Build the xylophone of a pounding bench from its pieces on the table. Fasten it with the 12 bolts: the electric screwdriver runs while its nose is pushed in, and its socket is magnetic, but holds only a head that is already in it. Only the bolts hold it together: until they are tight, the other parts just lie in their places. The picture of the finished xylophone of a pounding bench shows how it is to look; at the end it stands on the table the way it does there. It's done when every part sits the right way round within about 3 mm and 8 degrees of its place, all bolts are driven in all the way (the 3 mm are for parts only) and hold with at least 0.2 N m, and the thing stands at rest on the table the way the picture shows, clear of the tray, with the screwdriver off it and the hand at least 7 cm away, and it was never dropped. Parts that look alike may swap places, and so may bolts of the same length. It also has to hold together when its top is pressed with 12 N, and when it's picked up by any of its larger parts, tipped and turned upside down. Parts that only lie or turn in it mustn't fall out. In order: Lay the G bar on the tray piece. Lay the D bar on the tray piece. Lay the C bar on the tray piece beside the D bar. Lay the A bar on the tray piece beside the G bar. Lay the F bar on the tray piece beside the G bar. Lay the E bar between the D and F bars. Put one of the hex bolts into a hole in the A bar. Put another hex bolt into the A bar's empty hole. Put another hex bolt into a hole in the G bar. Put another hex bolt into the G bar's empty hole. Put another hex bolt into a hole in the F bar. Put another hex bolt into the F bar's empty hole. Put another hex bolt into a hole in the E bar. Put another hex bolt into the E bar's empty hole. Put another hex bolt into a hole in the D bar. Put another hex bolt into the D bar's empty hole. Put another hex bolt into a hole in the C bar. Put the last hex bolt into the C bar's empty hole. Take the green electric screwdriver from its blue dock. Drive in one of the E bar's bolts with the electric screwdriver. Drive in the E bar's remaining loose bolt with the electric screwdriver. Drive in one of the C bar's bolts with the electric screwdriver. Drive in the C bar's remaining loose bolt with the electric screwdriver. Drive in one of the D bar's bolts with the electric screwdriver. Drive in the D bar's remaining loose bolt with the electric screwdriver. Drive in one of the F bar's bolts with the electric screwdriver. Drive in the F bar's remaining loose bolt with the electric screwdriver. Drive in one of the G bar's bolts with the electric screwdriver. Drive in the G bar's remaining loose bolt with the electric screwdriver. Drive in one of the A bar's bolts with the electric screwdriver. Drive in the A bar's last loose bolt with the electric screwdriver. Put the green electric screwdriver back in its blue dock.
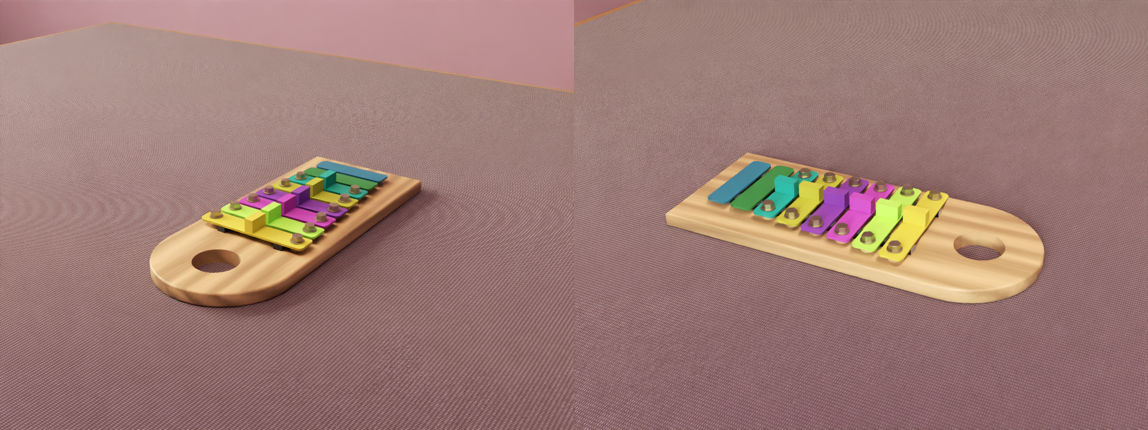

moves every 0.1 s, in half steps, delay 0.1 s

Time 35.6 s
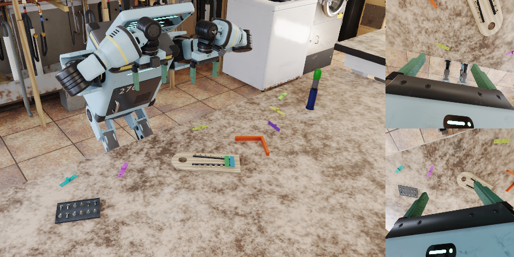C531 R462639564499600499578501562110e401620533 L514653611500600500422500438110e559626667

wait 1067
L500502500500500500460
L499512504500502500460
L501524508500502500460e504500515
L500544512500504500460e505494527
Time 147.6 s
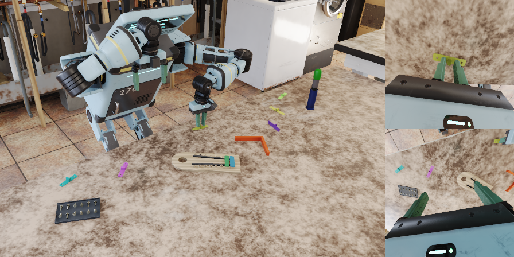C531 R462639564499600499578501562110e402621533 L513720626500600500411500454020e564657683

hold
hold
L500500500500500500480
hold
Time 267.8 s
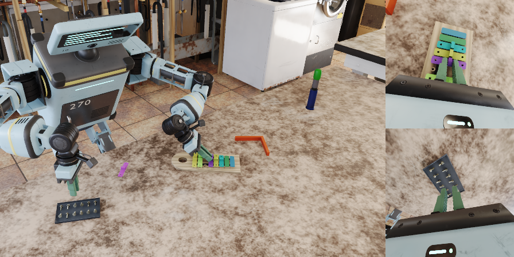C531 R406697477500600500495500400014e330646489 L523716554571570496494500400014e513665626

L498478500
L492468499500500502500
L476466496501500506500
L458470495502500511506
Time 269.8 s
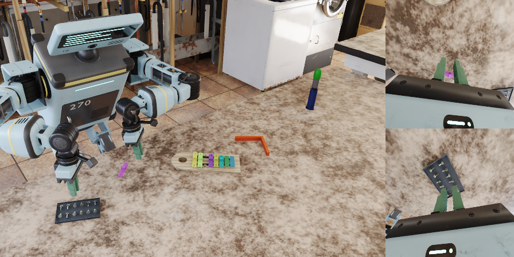C531 R406697477500600500495500400014e330646489 L446708542511599499488501401020e496655594

L438528493501502516500
L456530494500502512500
L476528496
L490524498500500502500
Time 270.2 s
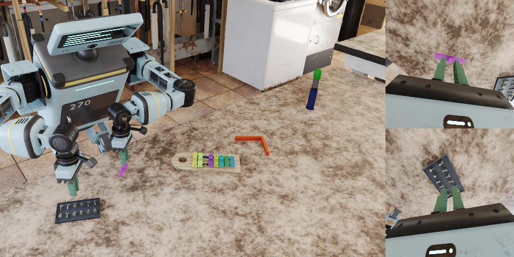C531 R406697477500600500495500400014e330646489 L434714541501600500486500401020e492661591

L498512498
hold
hold
hold
hold
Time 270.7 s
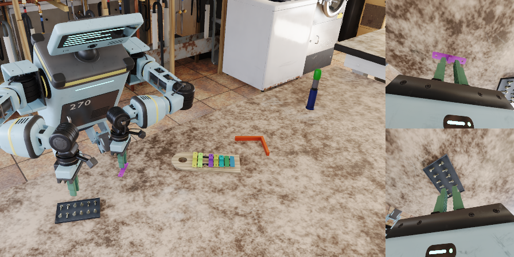C531 R406697477500600500495500400014e330646489 L433717541500600500486500401020e492662591

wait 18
L500504500
L500506502
L500510502
L500516500
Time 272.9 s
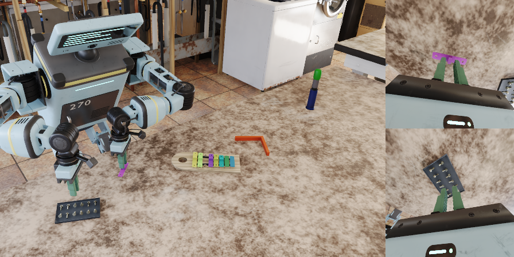C531 R406697477500600500495500400014e330646489 L433718541500600500486500401020e492663591

L500518498
L500516500500500502500
L500510500
hold
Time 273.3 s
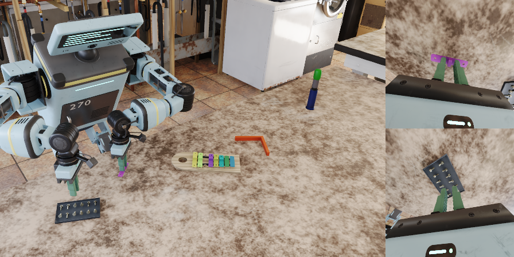C531 R406697477500600500495500400014e330646489 L433721541499600500486500401020e492665591

hold
L498500500500500500480
hold
hold
hold
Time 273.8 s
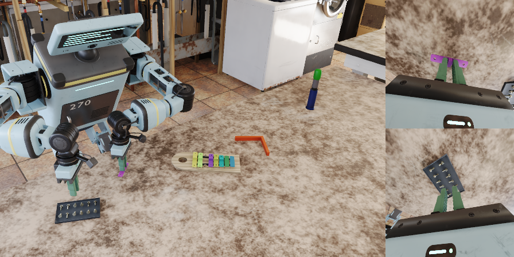C531 R406697477500600500495500400014e330646489 L433721541499600500486500401007e492665591

hold
L500494500
L502484502
L502472500
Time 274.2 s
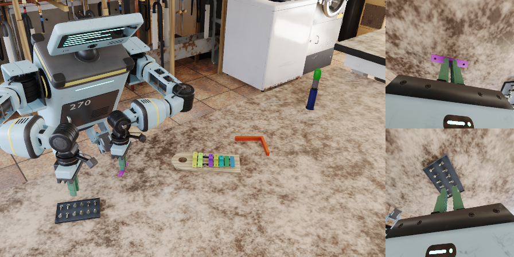C531 R406697477500600500495500400014e330646489 L433720541499600500486500401007e492664591

L506464501e506474501
L520460503
L539462507500498500500
L561470511
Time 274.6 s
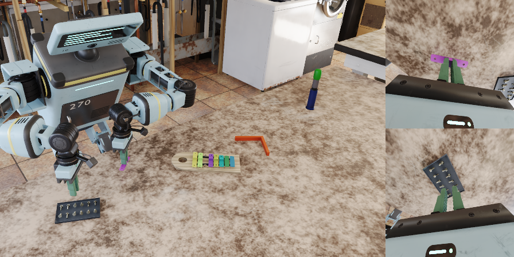C531 R405697477500600500495500400014e330646489 L438712542500600500487500401007e495659594

L575476515500498500500
L582482516
L586484517502498498500
L593484516502496500500e539484555
